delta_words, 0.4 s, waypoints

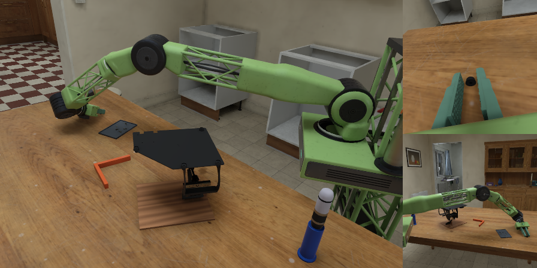R -451 631 1328, 37 45 81, 91 0 -42, 22. Base. Camera 643, 3 48 88, 100 -5 0

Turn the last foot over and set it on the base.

R up 8 tipaway 0
